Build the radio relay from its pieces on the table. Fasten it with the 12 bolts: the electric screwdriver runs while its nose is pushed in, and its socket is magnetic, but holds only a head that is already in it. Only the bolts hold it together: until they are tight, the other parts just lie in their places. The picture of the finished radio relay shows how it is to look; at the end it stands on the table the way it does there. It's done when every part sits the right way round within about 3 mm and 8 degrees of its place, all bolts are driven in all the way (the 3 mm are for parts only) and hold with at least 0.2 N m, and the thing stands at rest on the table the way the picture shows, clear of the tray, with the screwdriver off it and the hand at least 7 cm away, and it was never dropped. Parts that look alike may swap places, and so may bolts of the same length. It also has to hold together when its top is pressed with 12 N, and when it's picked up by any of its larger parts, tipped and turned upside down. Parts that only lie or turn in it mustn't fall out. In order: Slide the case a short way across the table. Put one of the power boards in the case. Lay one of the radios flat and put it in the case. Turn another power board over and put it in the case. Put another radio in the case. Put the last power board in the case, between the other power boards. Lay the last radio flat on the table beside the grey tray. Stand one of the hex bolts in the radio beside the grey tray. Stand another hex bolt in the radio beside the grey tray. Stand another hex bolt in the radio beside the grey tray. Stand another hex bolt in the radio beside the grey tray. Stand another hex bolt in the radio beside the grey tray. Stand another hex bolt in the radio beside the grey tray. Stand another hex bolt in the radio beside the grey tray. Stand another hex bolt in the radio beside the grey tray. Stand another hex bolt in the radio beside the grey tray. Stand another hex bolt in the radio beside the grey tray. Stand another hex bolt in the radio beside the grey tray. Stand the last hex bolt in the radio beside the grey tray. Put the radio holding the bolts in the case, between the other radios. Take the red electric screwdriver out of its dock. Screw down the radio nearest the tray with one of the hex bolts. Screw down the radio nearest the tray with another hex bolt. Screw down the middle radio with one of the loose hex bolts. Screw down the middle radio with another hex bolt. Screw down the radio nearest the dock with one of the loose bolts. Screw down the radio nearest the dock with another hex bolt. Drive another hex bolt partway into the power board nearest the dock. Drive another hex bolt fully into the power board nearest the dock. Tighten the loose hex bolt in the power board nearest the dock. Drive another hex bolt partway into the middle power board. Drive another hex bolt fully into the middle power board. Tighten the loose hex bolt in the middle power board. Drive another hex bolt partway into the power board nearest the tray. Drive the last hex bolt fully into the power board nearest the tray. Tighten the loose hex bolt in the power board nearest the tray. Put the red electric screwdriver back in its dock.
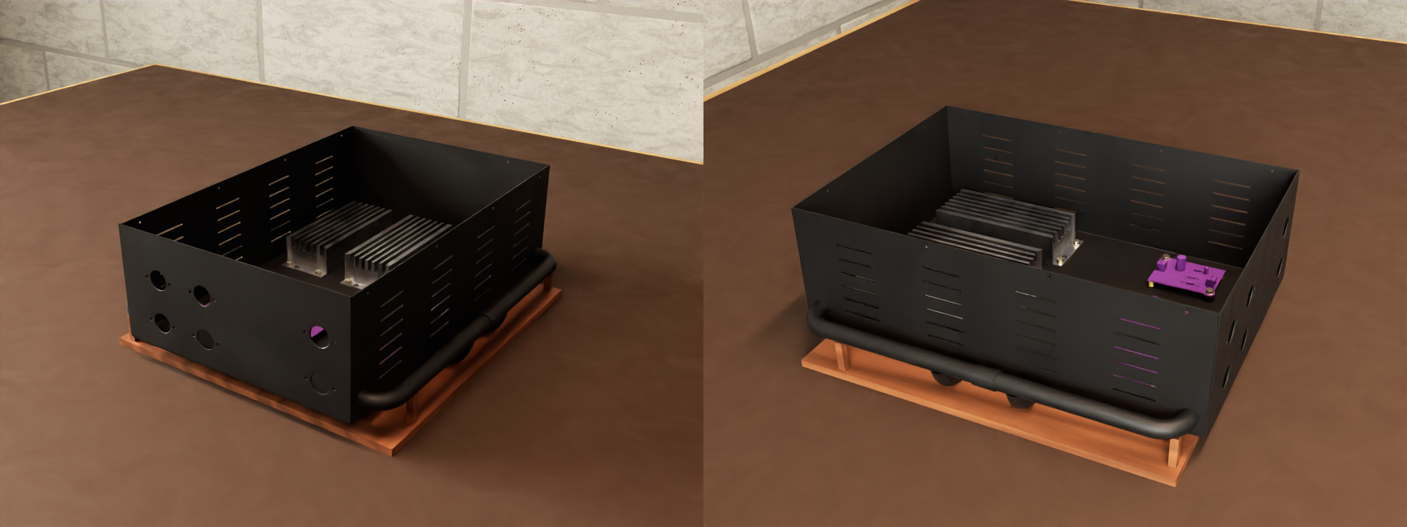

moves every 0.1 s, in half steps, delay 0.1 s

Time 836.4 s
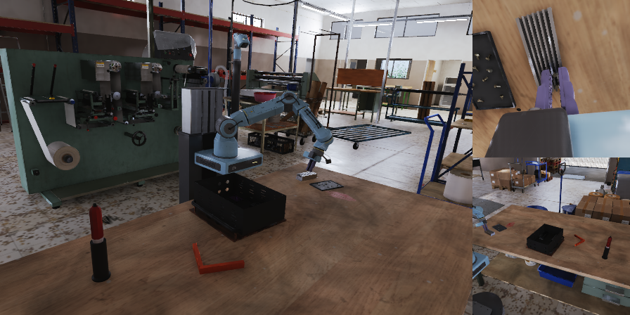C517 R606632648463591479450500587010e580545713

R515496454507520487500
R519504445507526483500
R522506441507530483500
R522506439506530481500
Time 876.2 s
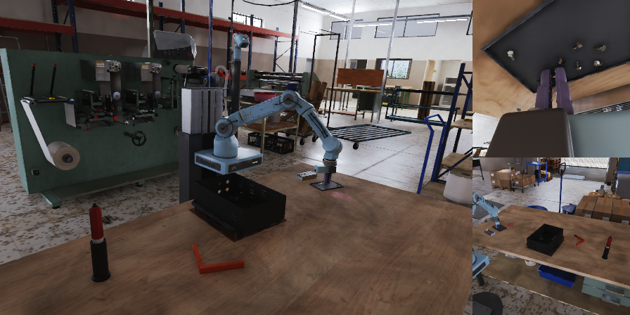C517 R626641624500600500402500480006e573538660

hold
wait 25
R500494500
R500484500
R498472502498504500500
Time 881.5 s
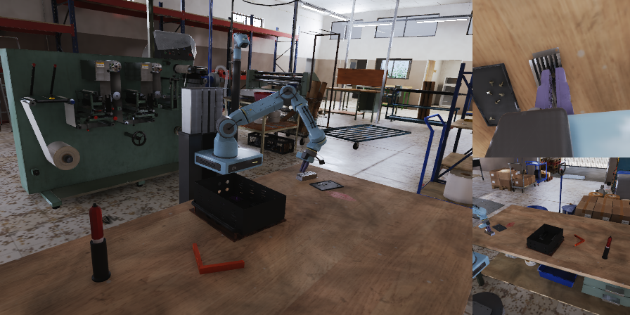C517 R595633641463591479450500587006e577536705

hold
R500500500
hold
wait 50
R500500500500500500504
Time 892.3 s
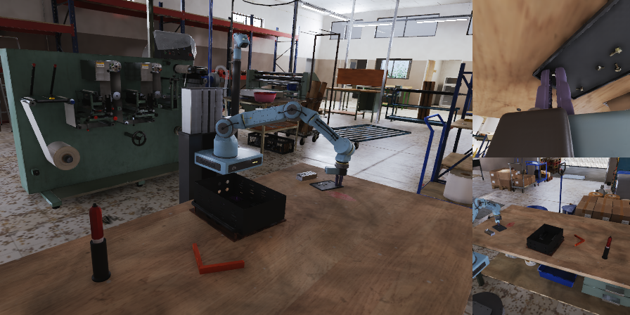C517 R638641616499600500401499512006e579552658

hold
hold
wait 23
R500494500
R500482502
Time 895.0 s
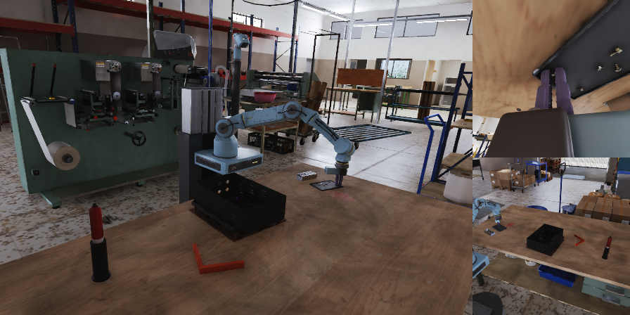C517 R638641616499600500401499512006e579552658

R491476506496506501500
R477474514491516502500
R461480521489524502500
R451486523487528504500
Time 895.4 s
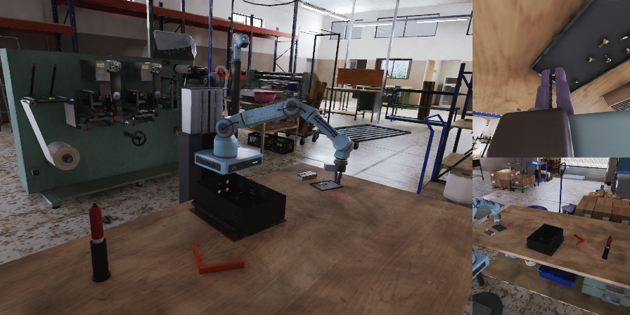C517 R636636618499600497401499517006e578547662

R444492525487532505500
R441494529485534505500
R442494527485534505500
R444494527486534507500
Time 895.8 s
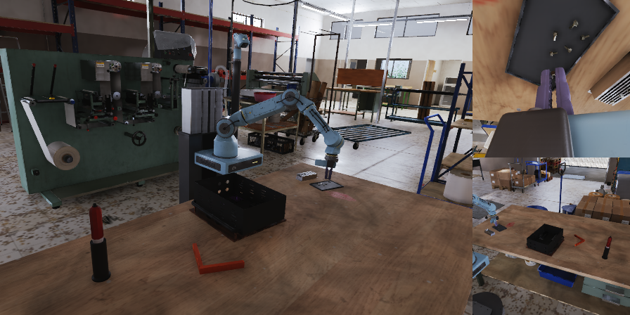C517 R624634623494599488408500539006e577537674

R444494525488534510500
R444496525488532510500
R445494528487532512500
R447492530487534512500
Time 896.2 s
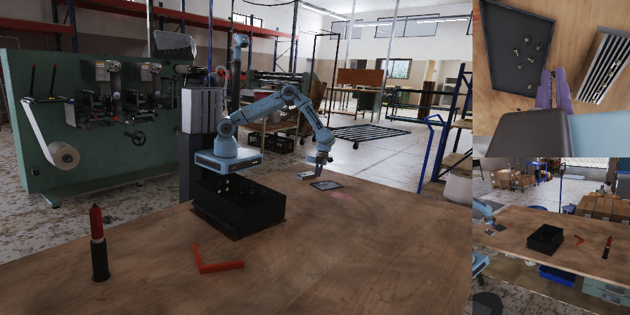C517 R611633629485597481421500561006e577533686

R447492530489534512500
R445494530489534512500
R448494526491530513500
R455496522494524511500
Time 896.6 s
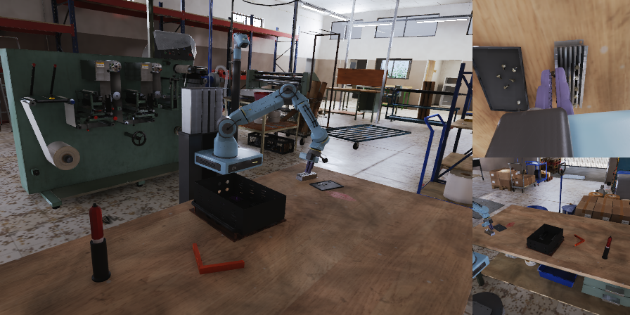C517 R599631635471593478439500579006e577533698

R469502514496518507500
R482512509497510504500
R493516503
R498512502
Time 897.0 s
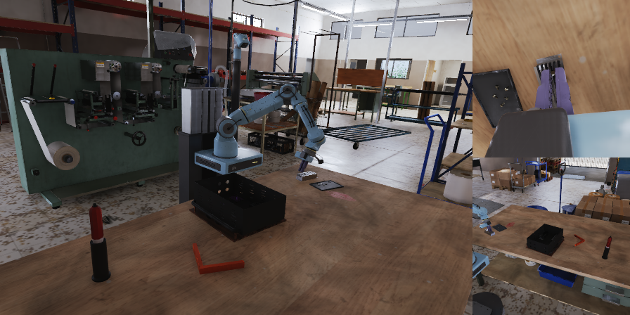C517 R592632639463591479451500587006e577534703

R500506500
hold
hold
hold
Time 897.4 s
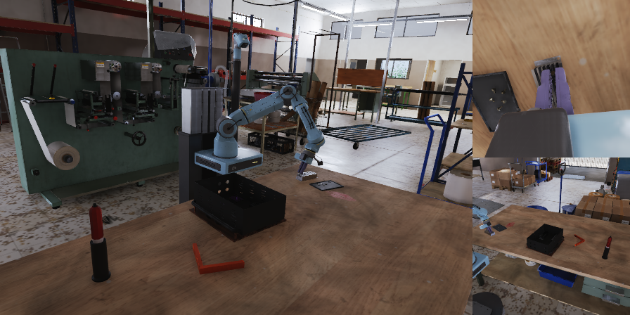C517 R592634639463591479451500587006e577535703

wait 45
R500500500500500500504
hold
hold
hold
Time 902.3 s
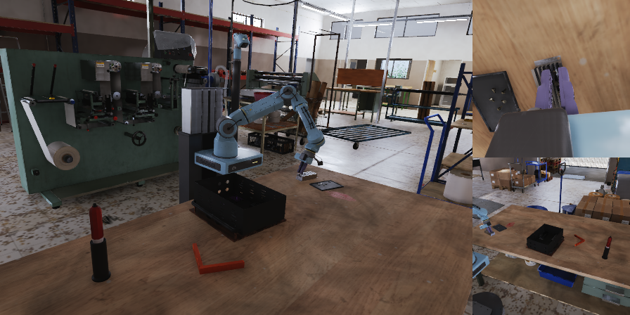C517 R592634639463591479451500587010e577535703

R502498500
R502490498
R505482495500496500500
R510484490502486498500
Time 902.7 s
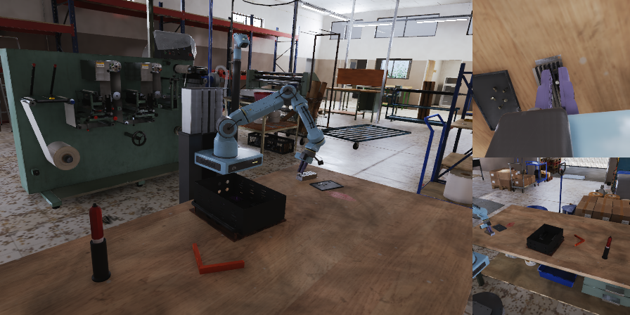C517 R592632639463591479451500587010e577535703

R515492489503474496500
R517500487503468495500
R518502489505466495500
R521502486505464495500
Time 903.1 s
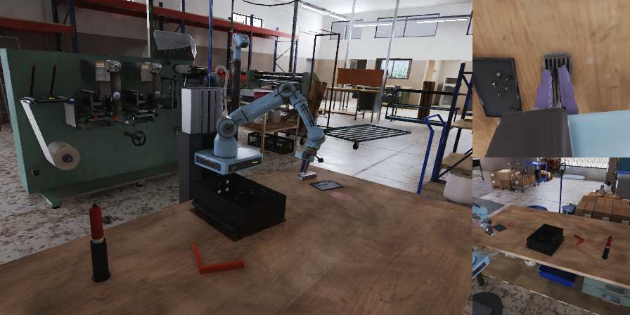C517 R596631636470592475435500576010e576532701

R521502488505462495500
R521502488507462495500
R521502488507464495500
R521502488507464495500
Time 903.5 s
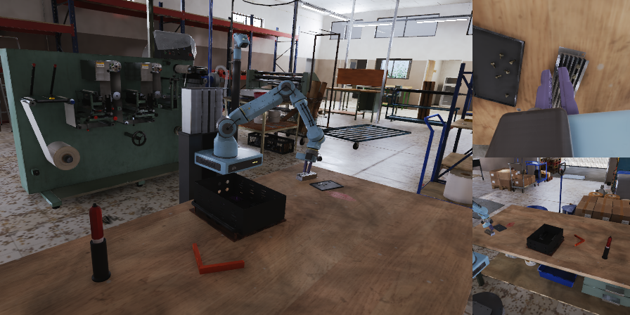C517 R600631633481594472416499554010e574528696

R520502490507464495500
R521502488507464497500
R521502488507464497500
R521502488507464497500
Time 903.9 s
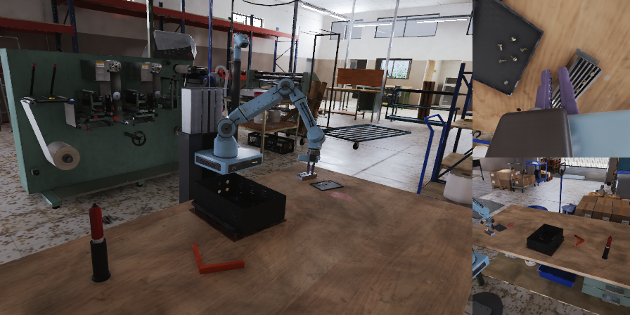C517 R605632631491596474404499529010e572525688

R521502488509464498500
R521502488508462500500
R519502487508462500500
R518502489508464500500
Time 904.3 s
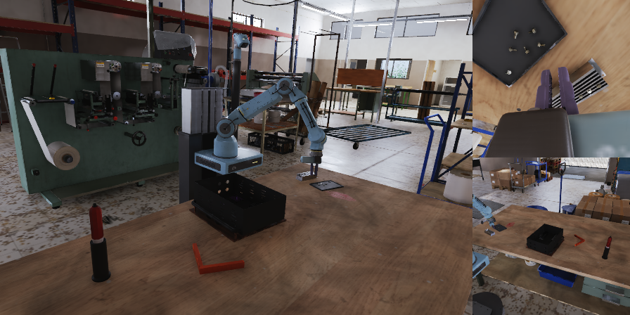C517 R609632628499598478400499501010e569523679

R518502489508464500500
R518502489508464502500
R518502489506464501500
R518504489508464502500
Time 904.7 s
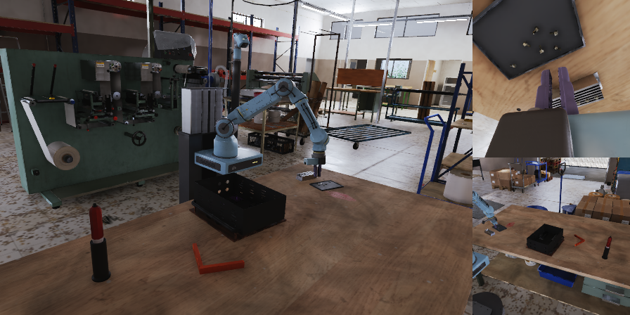C517 R613633626503599484404499473010e567523669

R519502487507464504500
R519502487507462504500
R518502489507462504500
R516504489505464503500
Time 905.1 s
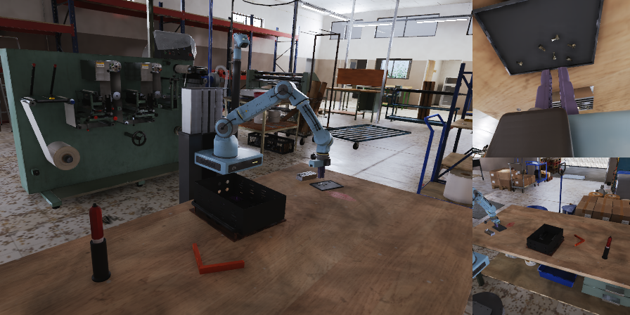C517 R618633623505599491415499447010e566525660

R518504489505464503500
R519502487505464505500
R517502485505464505500
R515502489505468505500
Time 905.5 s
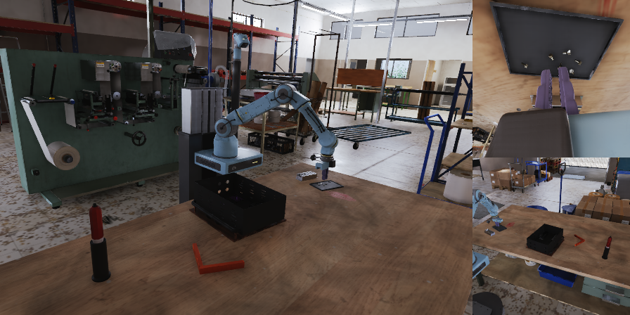C517 R622634621503600496433499426010e565529653

R512502492505472505500
R509500496502480502500
R507500497500488502500
hold
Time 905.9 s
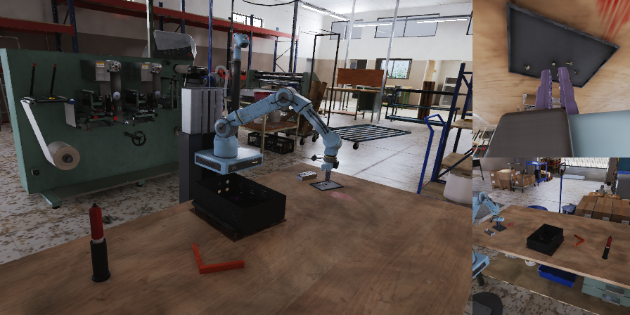C517 R624634619500600499448499415010e566533649

hold
hold
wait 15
R500502500
R500508500502498500500
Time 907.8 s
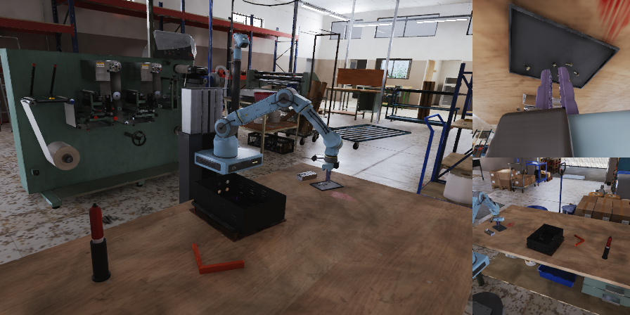C517 R624634619500600499449499414010e566534649

R500516500502496500500
R500522500502496500500
R502522502
R502518500
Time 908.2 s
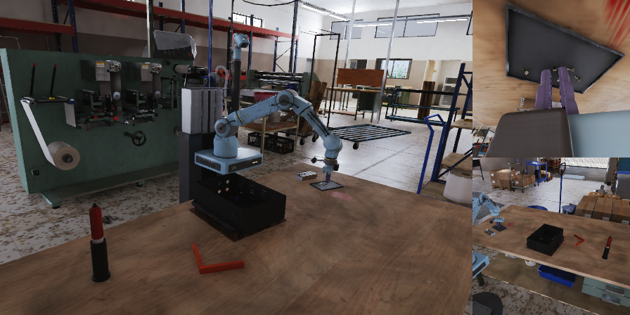C517 R624638619500600500451500413010e567536648

R500512500
R500508500
R500508500
hold
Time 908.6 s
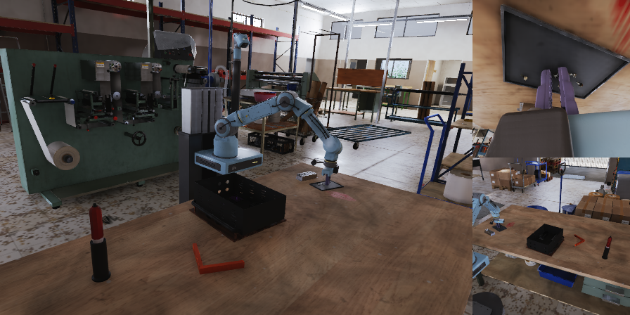C517 R624640619500600500451500413010e568538647

R498500500500500500497
hold
R500500500
R500502500500500500497
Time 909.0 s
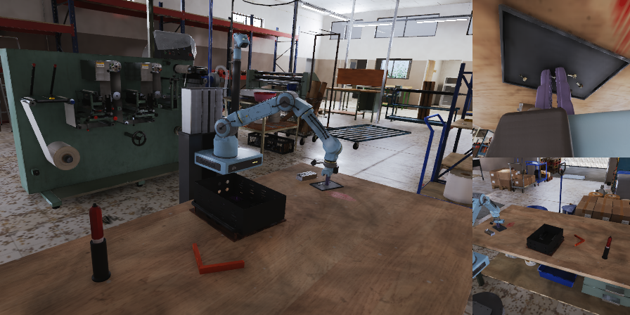C517 R624641619500600500451500413006e568538647

hold
hold
hold
hold
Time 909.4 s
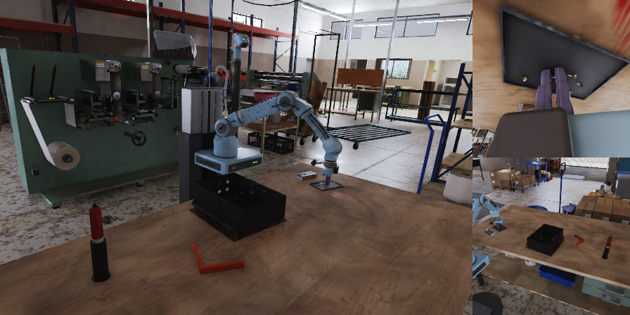C517 R624641619500600500451500413006e568538647

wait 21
R500496500
R500486500
R499476504500494498500
R498474512499486496500
R494478519496478491500
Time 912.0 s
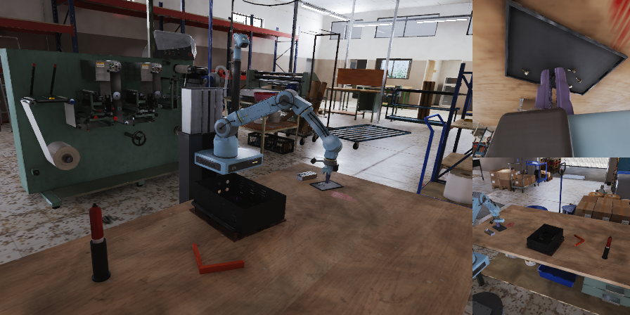C517 R624637620501600500453501411006e567536648

R490488529494472489500
R487494532495470487500
R489496533496468487500
R489494533496466487500
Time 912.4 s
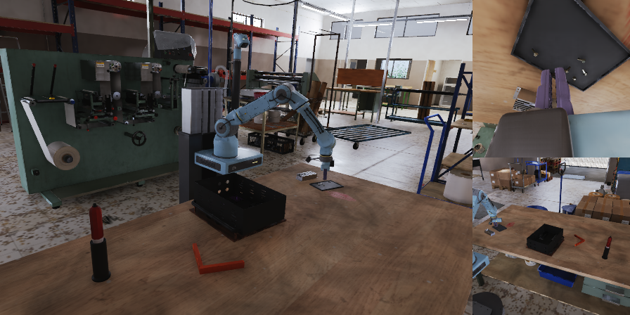C517 R622635626510600498473500404006e563529649

R492494531498468487500
R490494531499468485500
R489496533499468485500
R489494535501468486500
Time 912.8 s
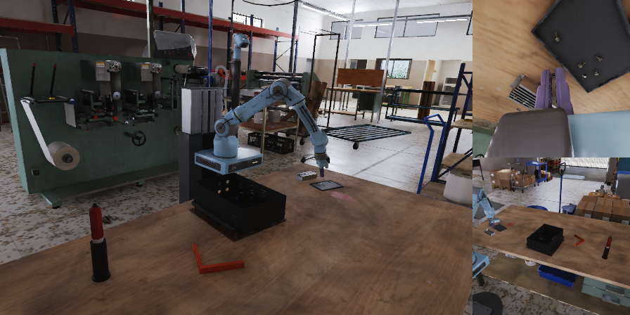C517 R620634633520598500498500400006e557523648

R489492535503468486500
R487492532503468486500
R489494533503466486500
R489494533505466487500
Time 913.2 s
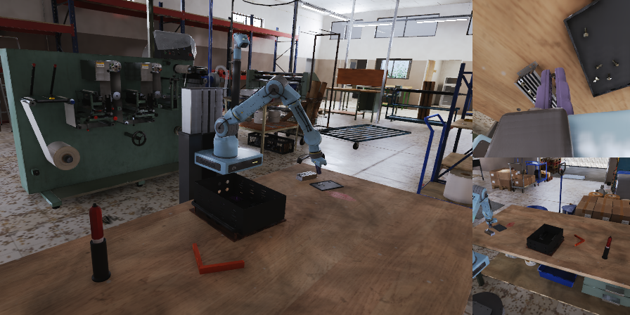C517 R617632640529595507523500403006e551520643

R487494532505468487500
R488494530504472489500
R491498527506476491500
R495504517505482493500
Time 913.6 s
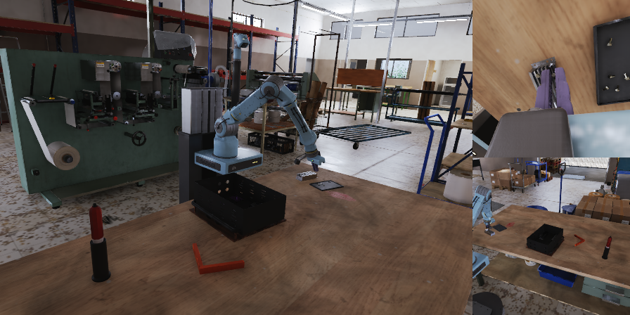C517 R615631647535592517545500410006e545521635

R496512509
R499514504
R500512502
R500506500500500500500
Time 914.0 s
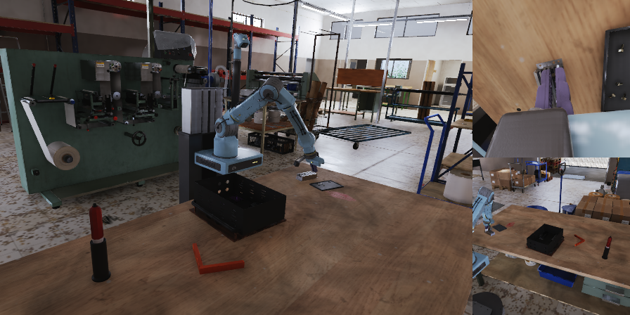C517 R614633649536591521550500413006e544524631

hold
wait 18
R500500498
hold
R500500498
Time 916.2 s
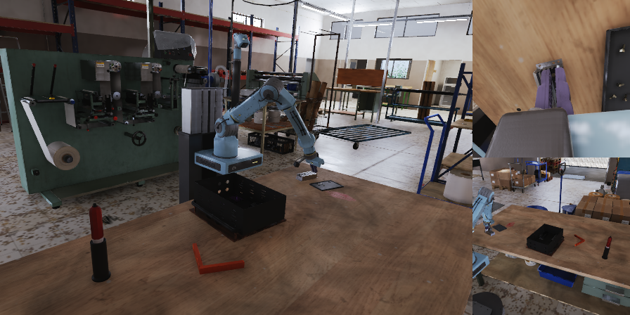C517 R614634649536591521550500413006e544524631

hold
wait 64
R500500500500500498504
hold
R500500500500500500500
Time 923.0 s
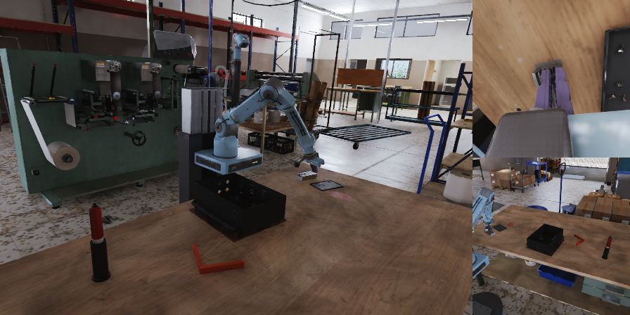C517 R614634649537591521550500413010e544524631

R500500500
R500496500
R498486502
R498482500500494502500
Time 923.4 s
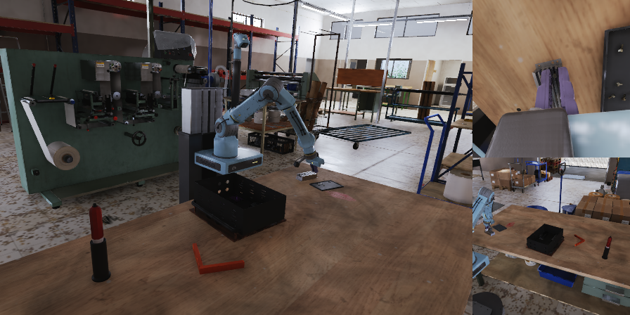C517 R614633649537591521550500413010e544524631

R500488492497484504500
R502498482495476507500
R500502480494470509500
R498504477494466509500
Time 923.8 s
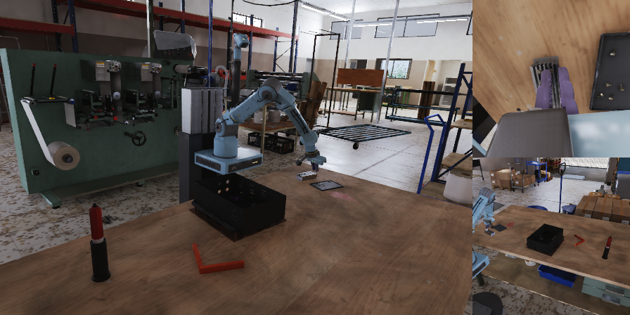C517 R614631647530593523561500421010e542524629

R498504477495466507500
R500504478493468507500
R500502478491468506500
R500504478491466506500
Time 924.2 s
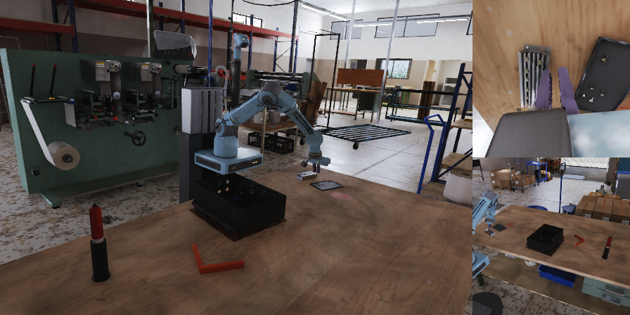C517 R614632641519595524579500439010e542529625

R498504477491466506500
R498504477491466504500
R500504478491468504500
R501502476491468504500
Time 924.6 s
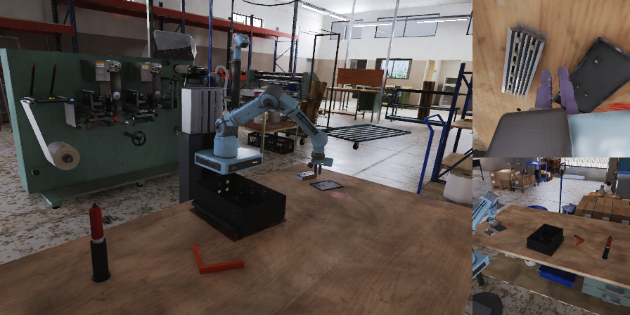C517 R614632636509597521592500461010e544532624

R503502476489466504500
R501502476489466502500
R503504476489466502500
R503504474490466500500
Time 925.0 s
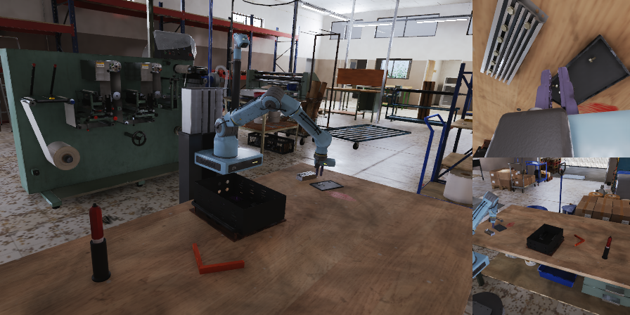C517 R614633631502599515599500486010e546534624

R503504476490468500500
R503502476490468500500
R505502476490466500500
R503504476490468498500
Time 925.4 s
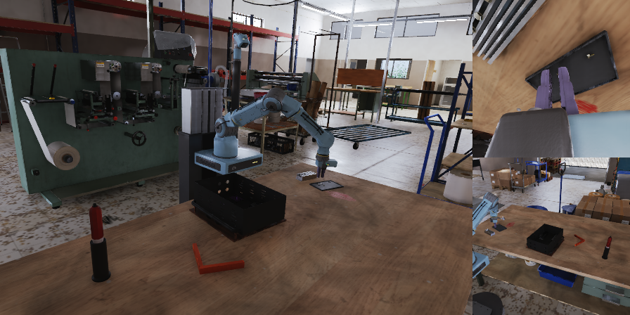C517 R615633626499600507599500511010e548536625

R502504478490474498500
R502502482492480498500
R502502490496486499500
R501500494498492500500
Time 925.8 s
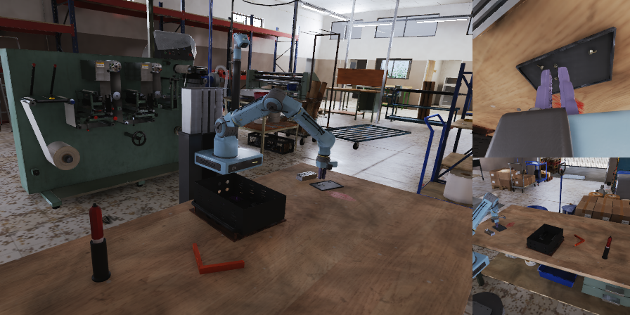C517 R615634622499600501596501530010e549536625

hold
R500500500
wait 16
R500504500
R500516500498498498500
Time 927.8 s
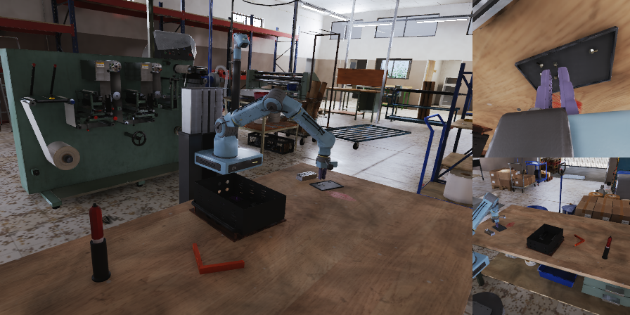C517 R615634621499600500595501532010e549537625

R500524500
R502522500
R502518500
R500516500
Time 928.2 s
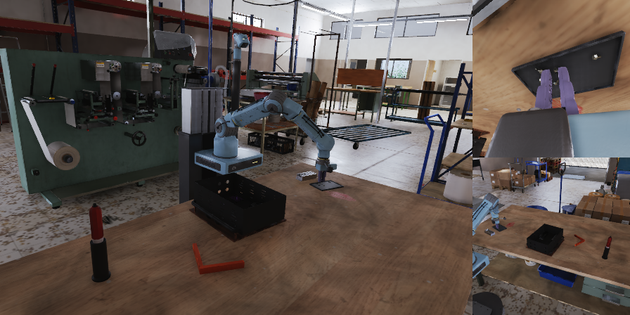C517 R616638621500600500595500533010e550539624

R500512500
hold
R500500500500500500497
hold
